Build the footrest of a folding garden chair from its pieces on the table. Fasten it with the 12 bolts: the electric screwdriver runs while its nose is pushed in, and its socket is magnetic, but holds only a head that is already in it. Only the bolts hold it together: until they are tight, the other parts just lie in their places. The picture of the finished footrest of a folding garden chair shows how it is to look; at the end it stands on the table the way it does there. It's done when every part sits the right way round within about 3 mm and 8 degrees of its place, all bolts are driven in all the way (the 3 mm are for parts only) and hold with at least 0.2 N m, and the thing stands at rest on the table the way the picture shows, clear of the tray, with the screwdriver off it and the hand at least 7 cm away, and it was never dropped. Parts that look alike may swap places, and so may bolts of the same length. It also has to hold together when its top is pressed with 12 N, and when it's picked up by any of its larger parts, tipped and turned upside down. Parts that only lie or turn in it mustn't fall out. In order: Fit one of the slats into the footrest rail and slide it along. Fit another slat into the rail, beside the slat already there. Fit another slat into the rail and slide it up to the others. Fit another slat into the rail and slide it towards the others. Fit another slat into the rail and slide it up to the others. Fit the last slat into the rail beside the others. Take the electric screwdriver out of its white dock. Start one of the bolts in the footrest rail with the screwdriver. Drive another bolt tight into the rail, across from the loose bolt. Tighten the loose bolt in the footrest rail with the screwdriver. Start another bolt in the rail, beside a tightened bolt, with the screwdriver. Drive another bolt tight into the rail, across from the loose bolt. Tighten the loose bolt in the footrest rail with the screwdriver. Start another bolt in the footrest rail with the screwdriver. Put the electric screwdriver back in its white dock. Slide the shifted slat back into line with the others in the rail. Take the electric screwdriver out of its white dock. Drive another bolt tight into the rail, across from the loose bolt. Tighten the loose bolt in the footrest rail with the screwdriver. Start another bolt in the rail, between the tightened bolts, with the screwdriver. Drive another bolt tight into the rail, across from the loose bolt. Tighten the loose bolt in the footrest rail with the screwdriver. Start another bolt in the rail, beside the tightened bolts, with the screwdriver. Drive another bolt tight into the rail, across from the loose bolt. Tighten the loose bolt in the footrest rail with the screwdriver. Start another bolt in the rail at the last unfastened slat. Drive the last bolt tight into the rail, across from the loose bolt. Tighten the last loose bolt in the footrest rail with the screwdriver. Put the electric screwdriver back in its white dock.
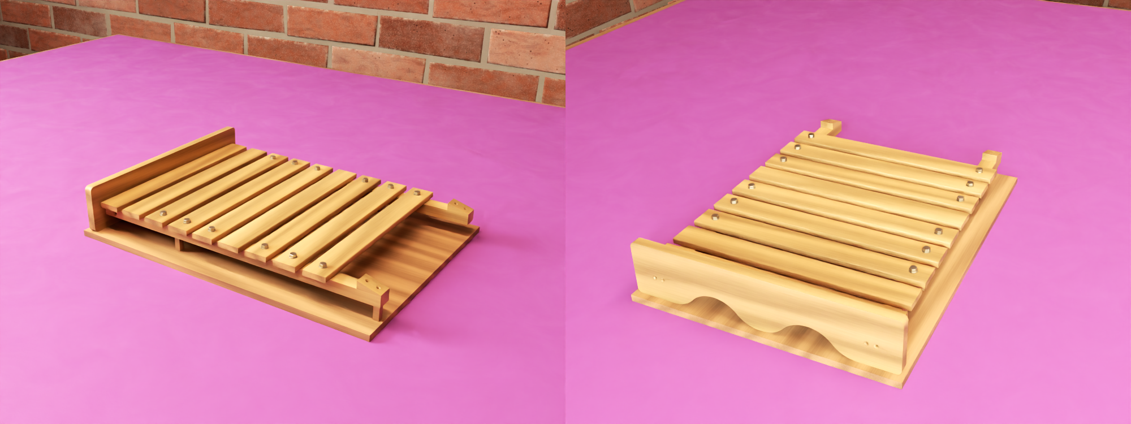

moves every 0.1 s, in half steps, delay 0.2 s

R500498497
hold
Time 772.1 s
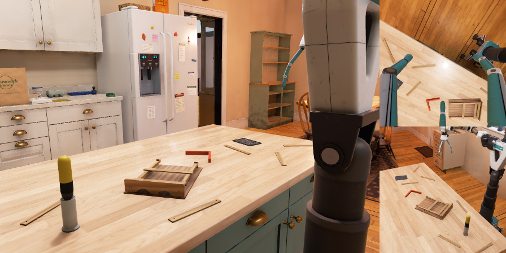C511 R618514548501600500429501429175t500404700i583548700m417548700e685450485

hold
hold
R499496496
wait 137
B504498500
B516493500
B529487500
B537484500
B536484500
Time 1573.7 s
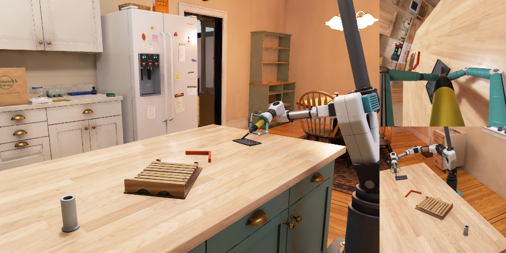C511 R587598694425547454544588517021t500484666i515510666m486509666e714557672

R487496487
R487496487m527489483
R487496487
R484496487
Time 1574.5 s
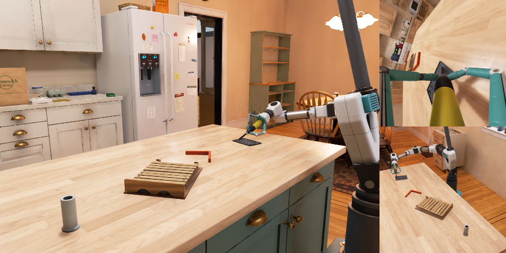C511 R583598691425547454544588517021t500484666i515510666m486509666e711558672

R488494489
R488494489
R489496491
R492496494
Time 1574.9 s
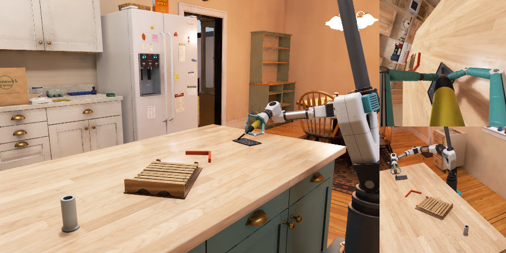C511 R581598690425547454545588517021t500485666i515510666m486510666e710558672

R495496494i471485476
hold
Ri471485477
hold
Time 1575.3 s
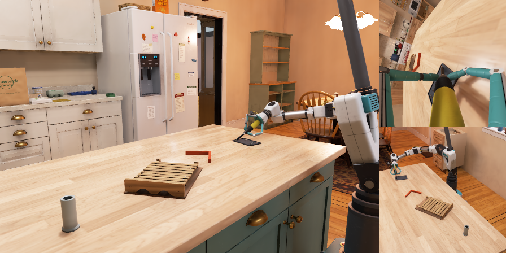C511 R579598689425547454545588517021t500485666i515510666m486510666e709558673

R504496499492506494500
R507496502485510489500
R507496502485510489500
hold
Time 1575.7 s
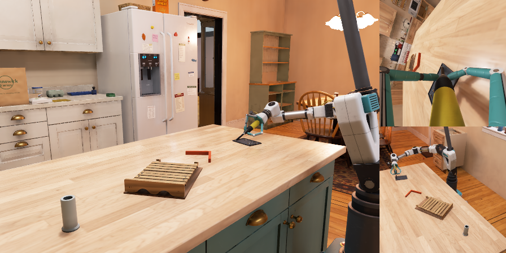C511 R579598689425547454546588515021t500484666i515510666m486510666e709558673

R499496496
R496496493
hold
R495496494
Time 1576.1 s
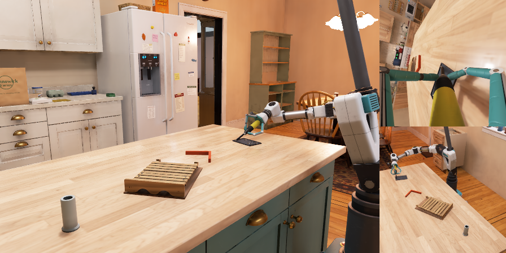C511 R580598689425547454549587508021t500484666i515510666m486510666e709558673

R496494495
R496492495m526488483
hold
R499490496
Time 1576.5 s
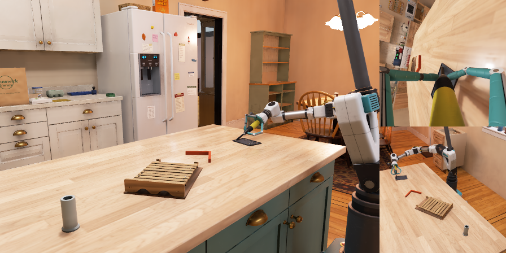C511 R579598689425547454549587508021t500485666i515510666m486510666e709558673

R502490496
R503490497
R506490500
R508490501
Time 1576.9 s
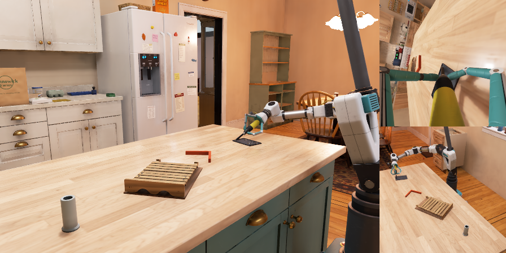C511 R579597688425547454550586508021t500485666i515510666m486510666e709558673

R510488499
R512486495
R512486493
R512486490
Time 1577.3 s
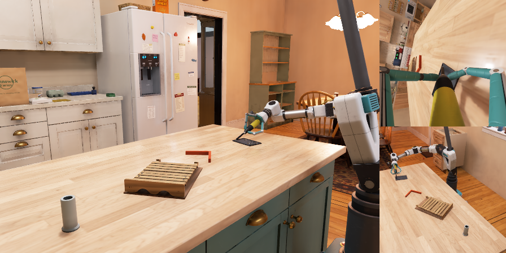C511 R580596689425547454550586508021t500485666i515510666m486510666e710557673

hold
R505492493
hold
hold
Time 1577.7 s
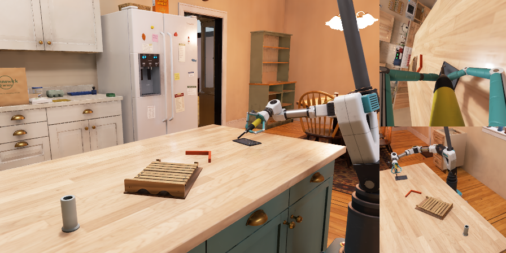C511 R582595688425547454550586508021t500485666i515510666m486510666e712557673

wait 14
R502500499503502500500
R503504500504504502500
R503508500505506503500
R503508500505506503500
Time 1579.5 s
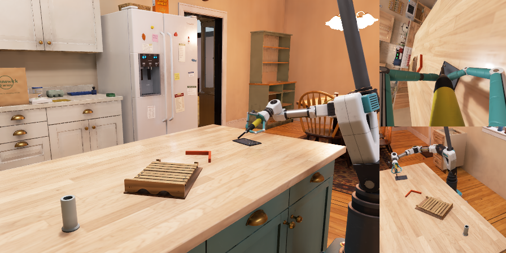C511 R582595688424547455549587508021t500485666i515510666m486510666e713557672

hold
hold
hold
hold
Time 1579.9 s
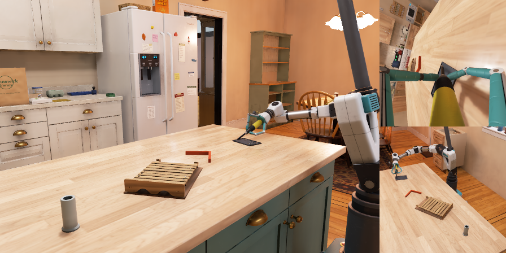C511 R582597689422547458548587509021t500485666i515510666m486510666e715558672

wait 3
R500498497
R500502497
R500504497502500499500
R502504499
R503504497
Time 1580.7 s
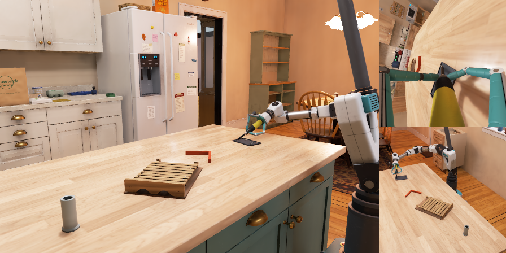C511 R582598689422547458548587509021t500485666i515510666m486510666e715558672

R503504497
R502504496
R500496497m526488483
hold
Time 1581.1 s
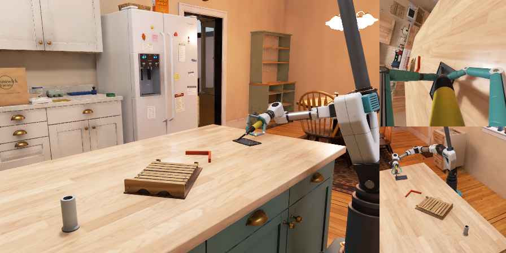C511 R582598689422546458547588509021t500484666i515509666m486509666e715559672

hold
hold
Ri470486476
hold
hold
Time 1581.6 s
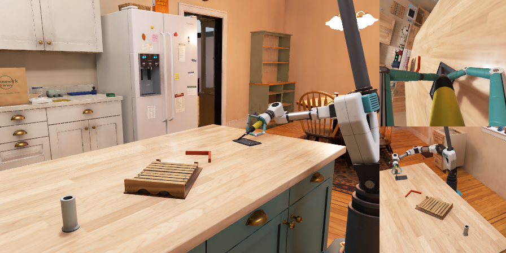C511 R582598689422546458548588509021t500484666i515509666m486509666e715558672

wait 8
R499496496
hold
R495498494i471486477
R492498494
R488498492
R488498492
R489498491
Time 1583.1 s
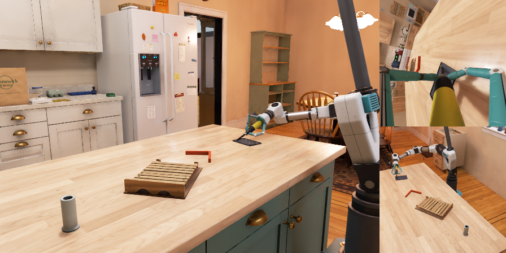C511 R581598688422546458547588509021t500484666i515509666m486509666e714559672

hold
R494498492
hold
hold
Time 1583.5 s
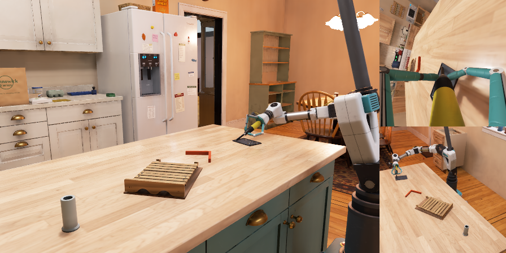C511 R579598687422546458547588509021t500484666i515509666m486509666e713559672

R496498495
R499498496496504495500
R502498499488508489500
R504498499485510489500
R503496500489506491500
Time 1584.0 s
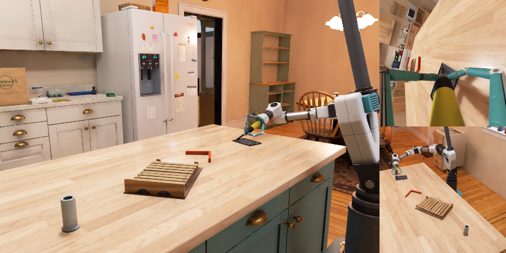C511 R579598687422546458548587507021t500484666i515509666m486509666e713559672

R500496497
R496496495
hold
R495498494
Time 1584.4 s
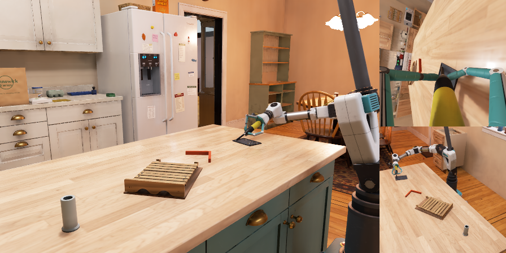C511 R579598688422546457552586500021t500484666i515509666m486509666e713558672

R496496495
hold
R496494495
R496492493
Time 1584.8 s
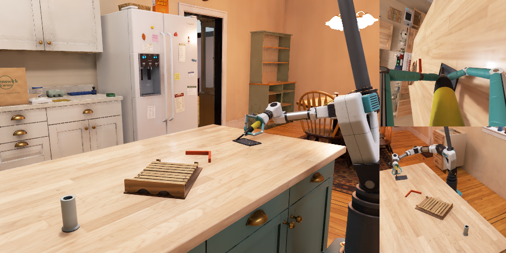C511 R579598687423547457552586500021t500484666i515510666m486509666e713558672

hold
R498492494
R502492496
R504490499
